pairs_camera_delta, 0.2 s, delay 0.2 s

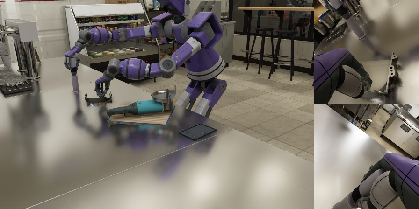R -544 -239 1882, -1 95 31, -82 17 -55, 25, tips 15 24 125, 23 64 126, 6 65 125, -10 43 55. L -315 -58 1727, -3 92 38, 80 25 -54, 0, tips 15 -52 120, 20 -58 126, 4 -50 123, -13 -52 120. Base. Camera 572, -2 -94 -34

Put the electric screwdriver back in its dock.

R: position x=+0 y=+0 z=+0 rotation rx=+0.1 ry=+0.0 rz=+0.0 grip=+5 thumb thumb_x=+0 thumb_y=-3 thumb_z=+0 index index_x=+0 index_y=+2 index_z=+0 middle middle_x=+0 middle_y=+3 middle_z=+0 | L: position x=+0 y=+0 z=+0 grip=+1 thumb thumb_x=+3 thumb_y=-12 thumb_z=-6 index index_x=+0 index_y=+15 index_z=-7 middle middle_x=+0 middle_y=+3 middle_z=-2 ring ring_x=+0 ring_y=+1 ring_z=-1 | base forward=+0 left=+0 turn_left=+0.0
